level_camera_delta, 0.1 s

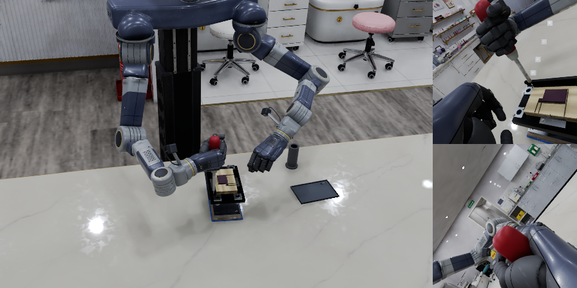R 30 874 1296, 29 -12 95, 95 -9 -30, 0, tips 35 63 103, 20 36 71, 5 36 68, -9 33 63, -22 31 60. L 151 998 1286, -26 95 -15, 62 28 73, 6, tips 17 -32 106, 18 -62 108, 6 -44 74, -10 -40 66, -21 -39 59. Base. Camera 1149, 1 57 82, 100 -2 0

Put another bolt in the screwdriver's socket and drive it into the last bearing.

R500499500499500500500t499502499i502509484m500509488r499512492l500510488 L498498502493506493501t500501500i500500500m500500500r500501499l500500500 B500500500
